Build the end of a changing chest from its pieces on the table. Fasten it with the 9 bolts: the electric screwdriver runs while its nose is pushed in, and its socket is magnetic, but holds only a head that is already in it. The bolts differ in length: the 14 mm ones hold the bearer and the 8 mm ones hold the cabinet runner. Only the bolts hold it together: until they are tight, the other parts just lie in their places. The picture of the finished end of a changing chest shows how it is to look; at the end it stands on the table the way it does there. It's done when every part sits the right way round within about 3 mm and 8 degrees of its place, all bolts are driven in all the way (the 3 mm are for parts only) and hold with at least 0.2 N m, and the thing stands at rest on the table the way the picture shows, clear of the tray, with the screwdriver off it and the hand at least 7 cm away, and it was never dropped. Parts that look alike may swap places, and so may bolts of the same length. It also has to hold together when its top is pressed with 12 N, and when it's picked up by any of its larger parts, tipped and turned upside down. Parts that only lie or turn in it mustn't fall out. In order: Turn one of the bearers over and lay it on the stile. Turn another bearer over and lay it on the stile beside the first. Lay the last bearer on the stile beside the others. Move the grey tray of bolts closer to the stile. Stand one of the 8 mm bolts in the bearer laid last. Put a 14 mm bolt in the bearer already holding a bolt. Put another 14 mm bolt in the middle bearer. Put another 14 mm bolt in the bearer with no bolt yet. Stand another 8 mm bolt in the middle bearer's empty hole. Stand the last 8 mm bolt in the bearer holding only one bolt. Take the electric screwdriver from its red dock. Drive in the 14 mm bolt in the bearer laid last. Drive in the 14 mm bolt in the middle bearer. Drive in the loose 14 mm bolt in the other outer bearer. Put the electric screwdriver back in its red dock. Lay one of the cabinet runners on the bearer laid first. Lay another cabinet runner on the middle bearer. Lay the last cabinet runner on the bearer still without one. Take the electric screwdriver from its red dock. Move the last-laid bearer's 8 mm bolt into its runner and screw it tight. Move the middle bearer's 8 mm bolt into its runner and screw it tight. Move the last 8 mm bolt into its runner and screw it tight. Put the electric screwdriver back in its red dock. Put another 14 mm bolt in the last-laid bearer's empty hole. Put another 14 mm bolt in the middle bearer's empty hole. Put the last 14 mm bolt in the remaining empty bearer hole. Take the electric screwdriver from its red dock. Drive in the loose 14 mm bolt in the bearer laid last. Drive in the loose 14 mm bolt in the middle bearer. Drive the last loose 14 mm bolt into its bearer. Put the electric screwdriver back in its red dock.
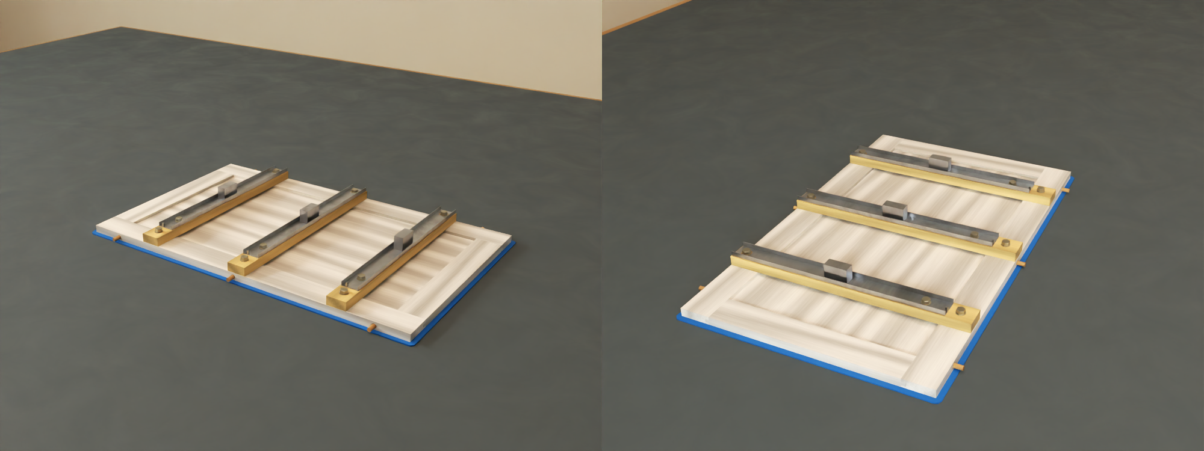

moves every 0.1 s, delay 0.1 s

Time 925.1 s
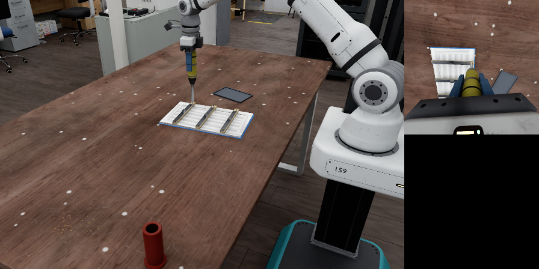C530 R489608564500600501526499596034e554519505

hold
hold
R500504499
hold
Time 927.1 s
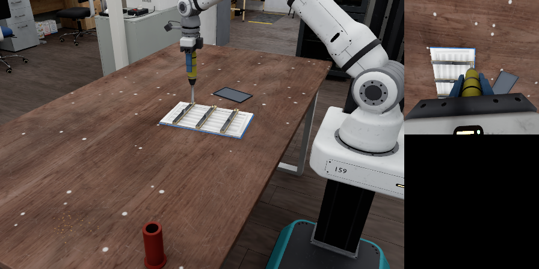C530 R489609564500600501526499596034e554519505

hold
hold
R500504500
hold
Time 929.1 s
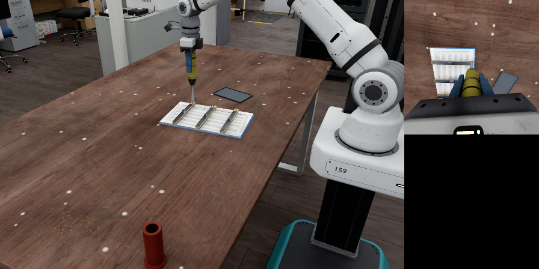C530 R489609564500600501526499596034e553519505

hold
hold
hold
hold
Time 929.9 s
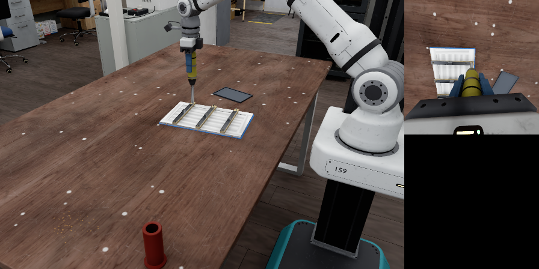C530 R489609564500600501526499596034e553519505

R500503500
R500501499
R500500499
R500500499
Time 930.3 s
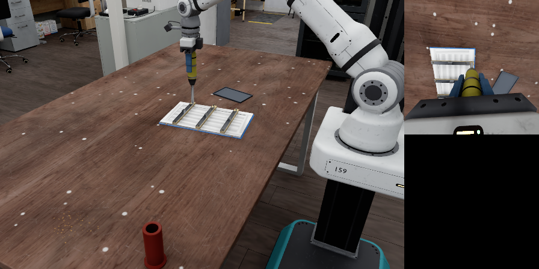C530 R489609564500600501526499596034e554519505

hold
R500502499
R500504499
R500505500
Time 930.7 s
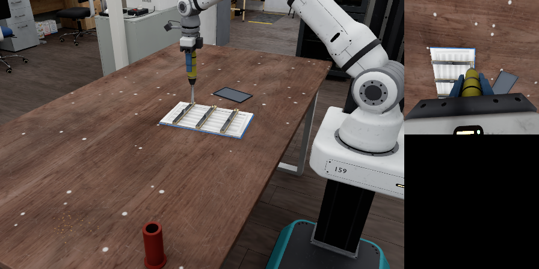C530 R489609564500600501526499596034e554519504

R500505500
R500505500
R500505500
hold
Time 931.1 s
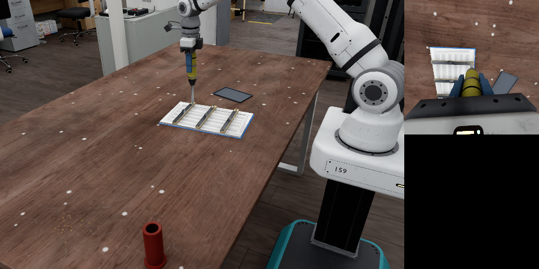C530 R489609564500600501526499597034e553519505

hold
hold
hold
hold
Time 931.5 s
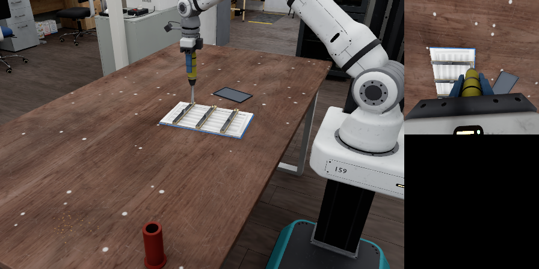C530 R489610564500600501526499596034e553519505

hold
hold
hold
hold
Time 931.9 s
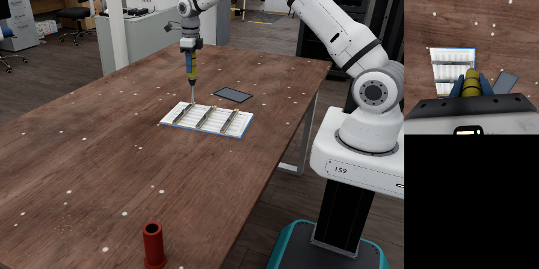C530 R489610564500600501526499596034e553519505

hold
hold
hold
hold
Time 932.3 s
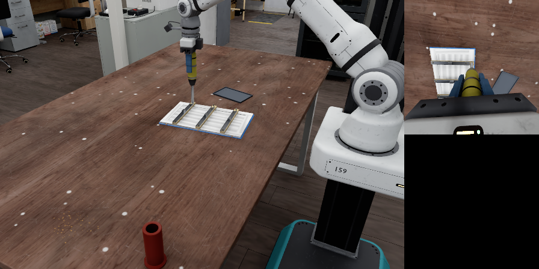C530 R489610564500600501526499596034e553519505

hold
hold
hold
hold
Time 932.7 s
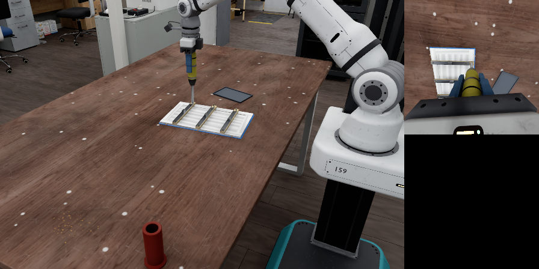C530 R489610564500600501526499596034e553519505

hold
hold
hold
hold
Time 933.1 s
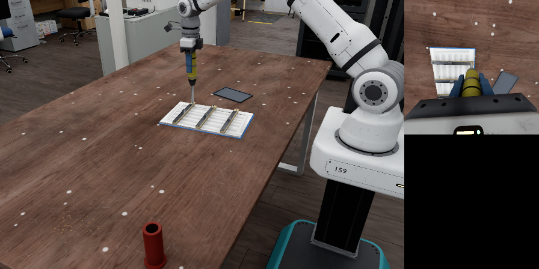C530 R489610564500600501526499596034e553519505

hold
R499496500
R499487499
R499486499
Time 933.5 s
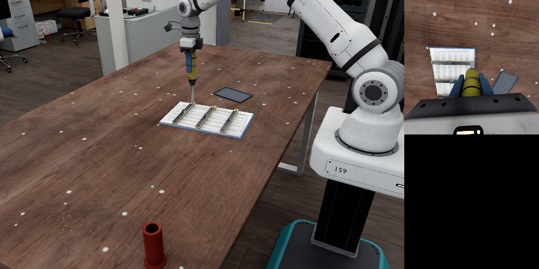C530 R489609564500600501526499596034e554519505

R500489499
hold
hold
hold
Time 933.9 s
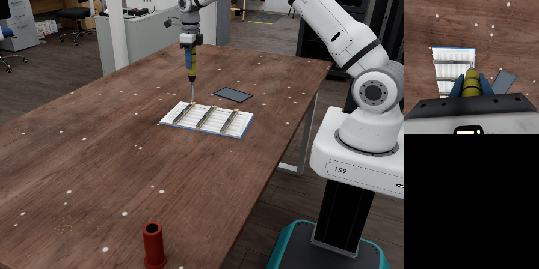C530 R489606564500600501526499596034e554518504

hold
hold
hold
hold
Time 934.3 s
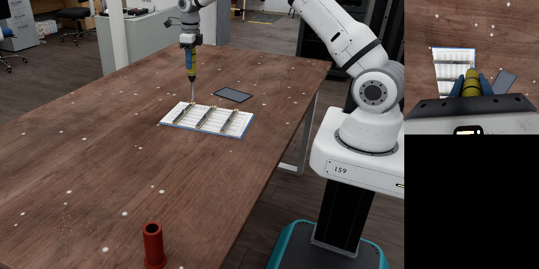C530 R489606564500600501526499596034e554518504

hold
hold
hold
hold
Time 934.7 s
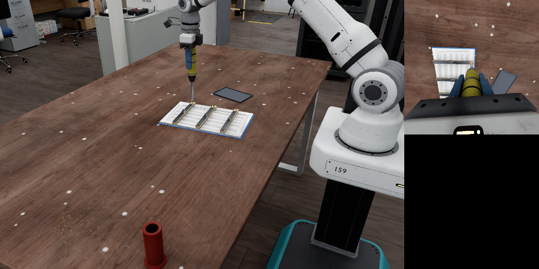C530 R489606564500600501526499596034e554518504

hold
hold
hold
hold
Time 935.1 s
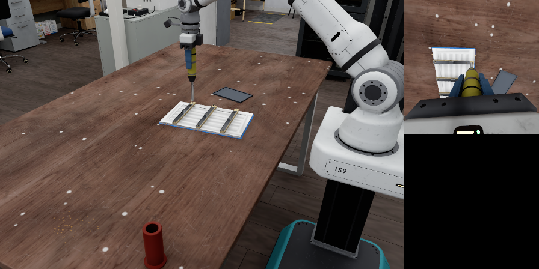C530 R489606564500600501526499596034e554518504

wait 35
R503497499
R510492496
R520489493
R532490487
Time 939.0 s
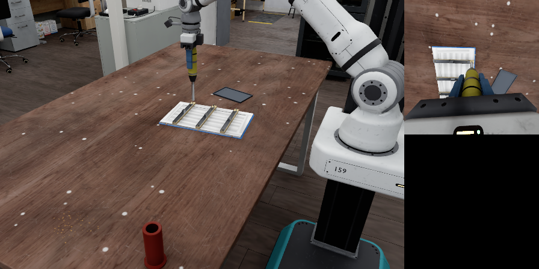C530 R490605563500600501526499596034e555516503

R538494484
R539498484
R532501488
R522505492
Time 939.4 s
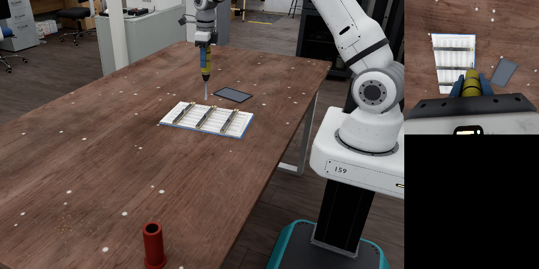C530 R504603557499600501526499596034e565505498

R513506495
hold
R501500500
hold
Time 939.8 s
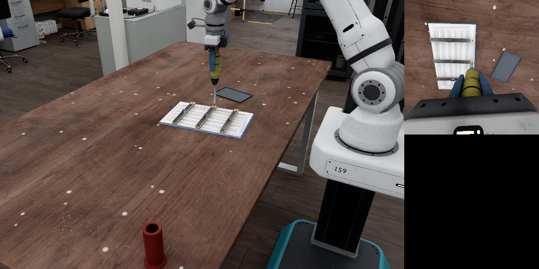C530 R511605555500600501526499596034e568502496

R500499500
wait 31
R500499500
R499501500
R498502501
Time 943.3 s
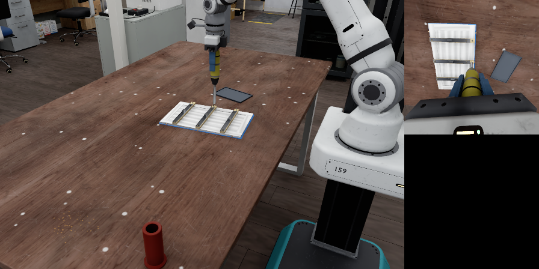C530 R511605555500600501526499596034e568502497

R499502501
hold
R501500500
hold
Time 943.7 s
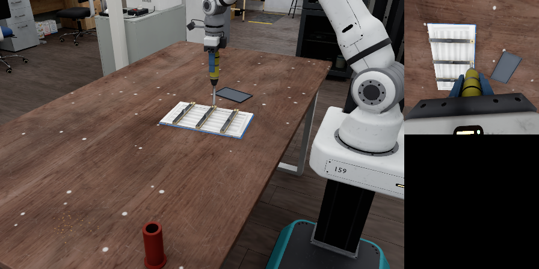C530 R510606556500600501526499596034e567503497

R500500500
R500500499
R500501499
R500501499
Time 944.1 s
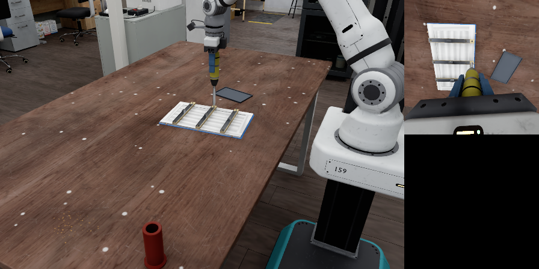C530 R510607556500600501526499596034e567503497

R500502499
hold
R500502500
hold
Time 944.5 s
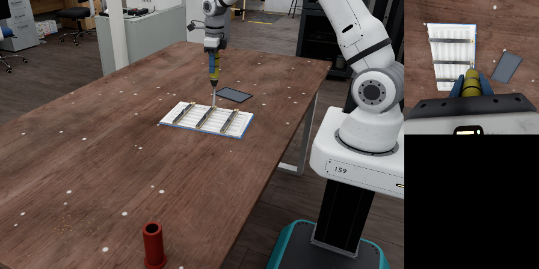C530 R510607555500600501526499596034e567503497

R500501500
R500502500
R500503500
hold
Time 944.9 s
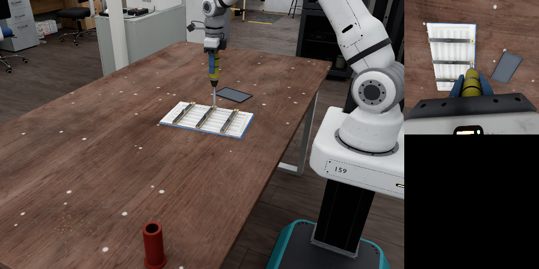C530 R510607555500600501526499596034e567503497

R500503500
hold
R500503500
hold
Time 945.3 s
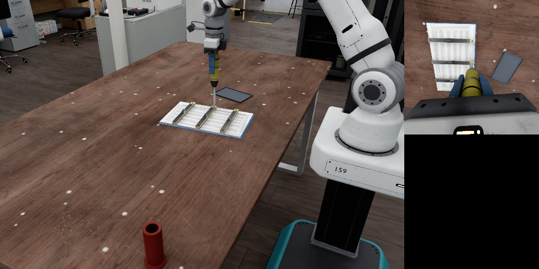C530 R510608555500600501526499596034e567504498

R500503499
hold
R500503499
hold
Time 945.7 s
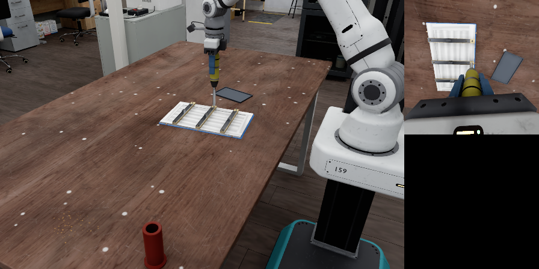C530 R510608555500600501526499596034e567504497

hold
R501503500
hold
R500504500
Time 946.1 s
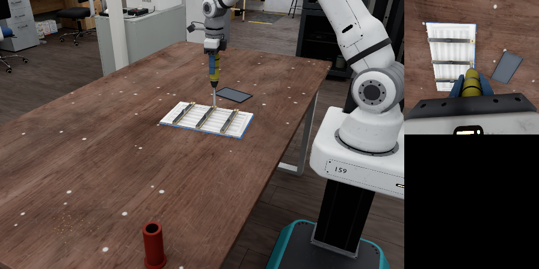C530 R510608555500600501526499596034e567504497

hold
hold
hold
hold
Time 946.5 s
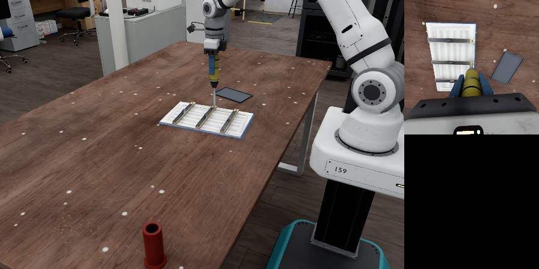C530 R510608555500600501526499596034e567504498

R500504499
hold
hold
hold
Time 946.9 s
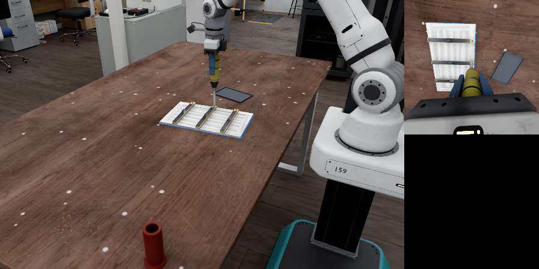C530 R510609555500600501526499596034e567504498

R499504500
hold
hold
R500503500
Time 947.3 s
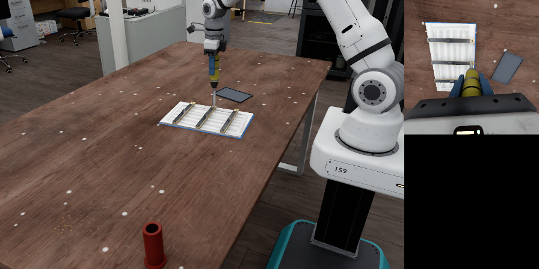C530 R510609555500600501526499596034e566504498

hold
hold
R500503500
R500504500
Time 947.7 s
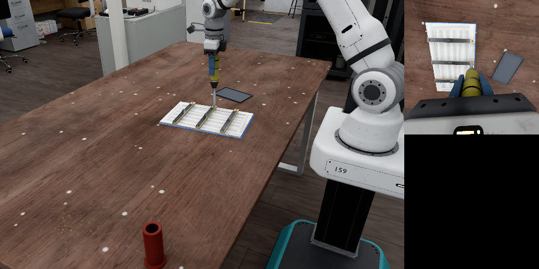C530 R510609555500600501526499596034e566504498

hold
R500504500
hold
R500504500
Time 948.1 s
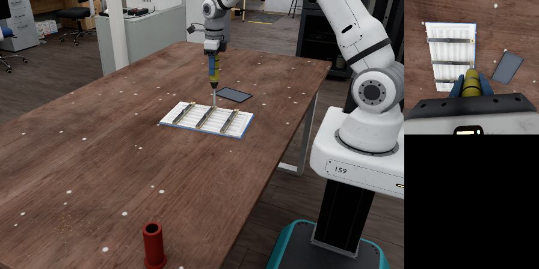C530 R510609555500600501526499596034e566504498

hold
hold
hold
R500504501
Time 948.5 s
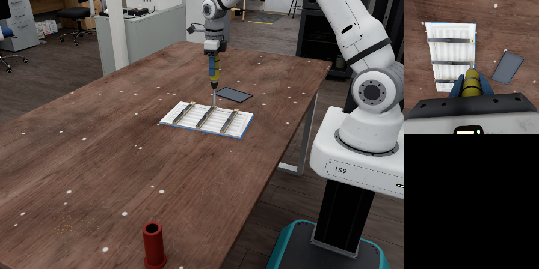C530 R510609555500600501526499596034e566504498

hold
hold
R500503500
hold
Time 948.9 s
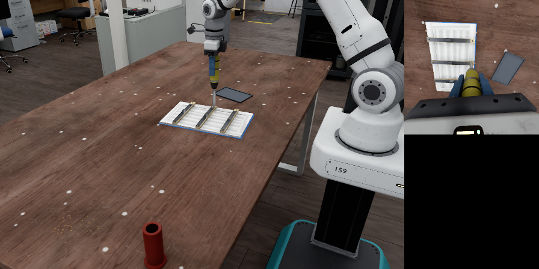C530 R510610555500600500526500597034e566504498

hold
hold
hold
hold
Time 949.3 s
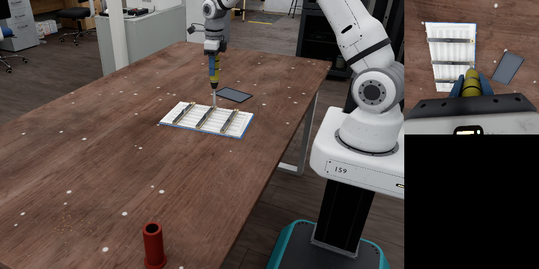C530 R510610555500600500526500596034e566504498

hold
hold
hold
hold
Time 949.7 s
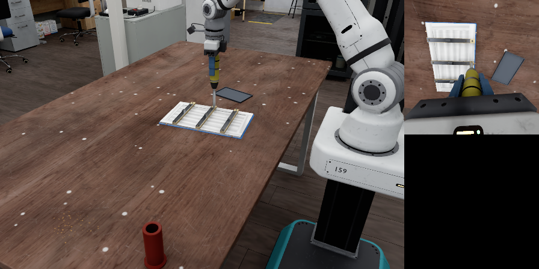C530 R510610555500600500526500596034e566504498

hold
hold
hold
hold
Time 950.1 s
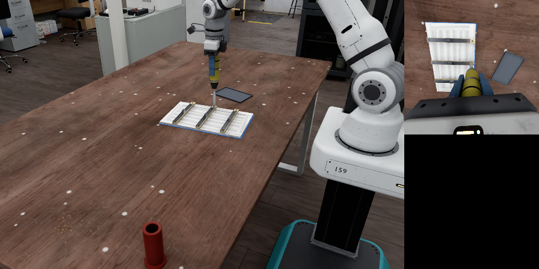C530 R510610555500600500526500596034e566504498

hold
R500503500
R501495500
R501486499
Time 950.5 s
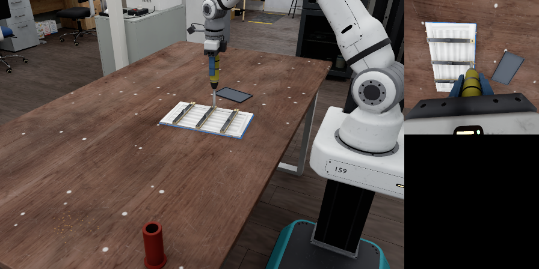C530 R510610555500600500526500596034e566504498

R501486498
hold
R500497499
hold
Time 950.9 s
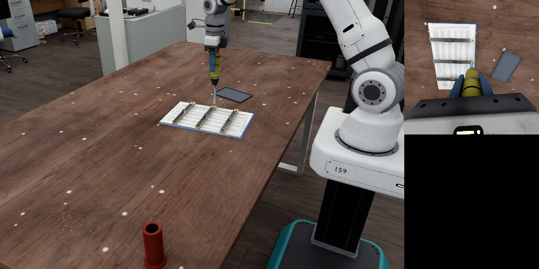C530 R511606555500600501526499596034e568503497

hold
R500498500
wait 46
R505496499
R512492496
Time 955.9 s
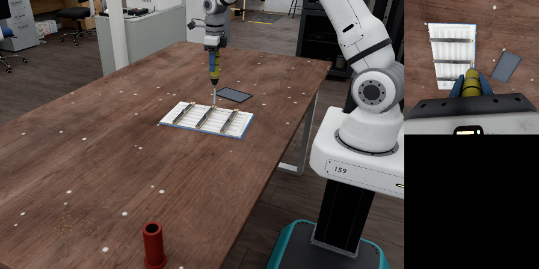C530 R510605555500600501526499596034e568503497

R524490492
R535492486
R540496484
R537500486
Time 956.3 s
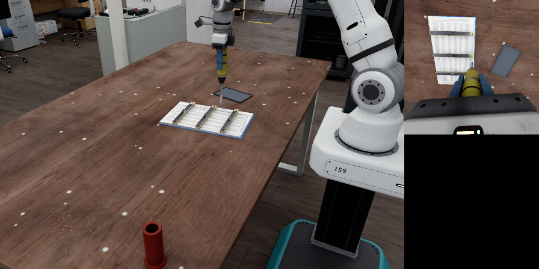C530 R519603552500600501526499596034e574497493

R527504490
R516507494
R508505496
R503502498
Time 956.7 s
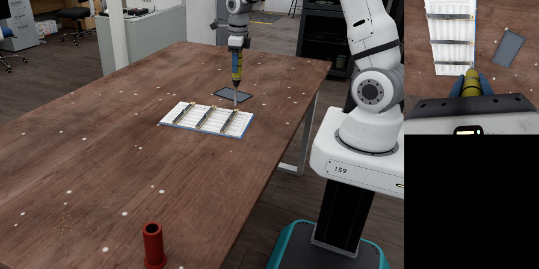C530 R530604548499600501526499596034e580493489

hold
R500499500
hold
hold
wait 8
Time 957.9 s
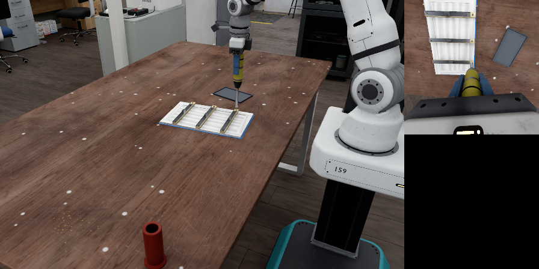C530 R532605547500600501526499596034e580493489

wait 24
R500500499
R500501499
R499502499
R499501500
hold
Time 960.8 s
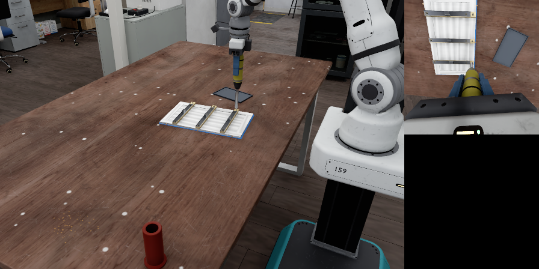C530 R531606547500600501526499596034e580493489

R501499501
R501500500
R500501500
hold
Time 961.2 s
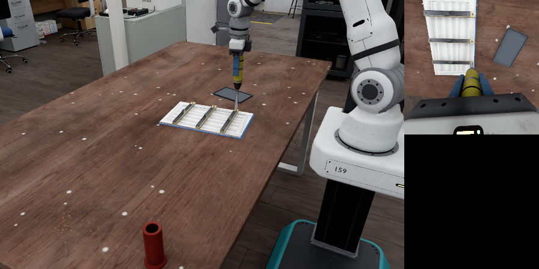C530 R531607547500600501526499596034e580493490

R500501500
R500502500
R500503500
hold
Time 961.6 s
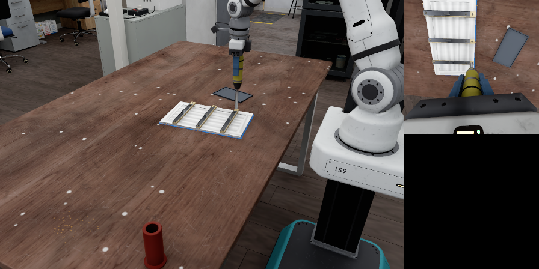C530 R531607547500600501526499596034e580493490

R500503499
R500504499
hold
R500504500
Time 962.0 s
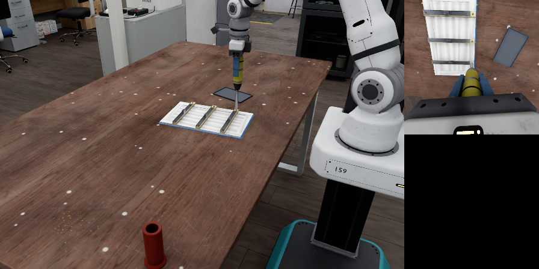C530 R531607547500600501526499596034e580493490

R500504500
R501505500
hold
hold
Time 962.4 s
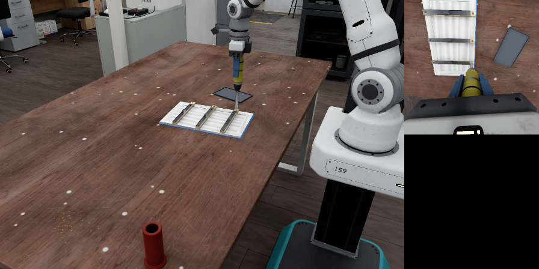C530 R532608547500600501526499596034e579494490

hold
R499503500
hold
hold
